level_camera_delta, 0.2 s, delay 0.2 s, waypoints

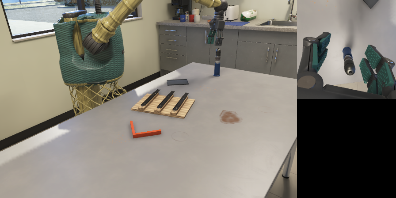R 425 354 1612, -14 99 -7, -42 1 91, 70. Base. Camera 1374, -3 42 91, 100 6 0

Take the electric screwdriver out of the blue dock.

R539511550506510487501 B500500500
